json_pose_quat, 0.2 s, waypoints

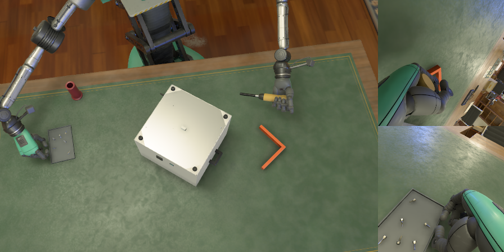R 391 -679 25, 5 30 -95, 99 -16 0, 2, tips 18 34 107, 18 59 108, 6 44 74, -10 40 66, -21 39 60. L 739 192 133, 74 -65 17, -35 -16 92, 0, tips 36 -63 103, 20 -36 71, 6 -34 70, -9 -33 63, -22 -32 61. Base. Camera 1007 -367 1296, -32 17 -93, 48 88 0
{"right": {"position": [0.391, -0.679, 0.025], "rotation": [0.101, -0.752, -0.641, -0.116], "gripper": 0.002, "thumb": [0.018, 0.034, 0.107], "index": [0.018, 0.059, 0.108], "middle": [0.006, 0.044, 0.074], "ring": [-0.010, 0.040, 0.066], "little": [-0.021, 0.039, 0.060]}, "left": {"position": [0.739, 0.192, 0.133], "rotation": [0.630, 0.624, 0.158, 0.434], "gripper": 0.000, "thumb": [0.036, -0.063, 0.103], "index": [0.020, -0.036, 0.071], "middle": [0.006, -0.034, 0.070], "ring": [-0.009, -0.033, 0.063], "little": [-0.022, -0.032, 0.061]}, "base": [0.000, 0.000, 0.000]}

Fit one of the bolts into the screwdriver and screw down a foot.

{"right": {"position": [0.391, -0.670, 0.017], "rotation": [0.100, -0.760, -0.631, -0.118], "middle": [0.006, 0.044, 0.075]}, "left": {"rotation": [0.630, 0.625, 0.160, 0.432], "thumb": [0.035, -0.065, 0.102], "index": [0.021, -0.043, 0.056], "middle": [0.005, -0.044, 0.060], "ring": [-0.010, -0.041, 0.055], "little": [-0.022, -0.041, 0.047]}}
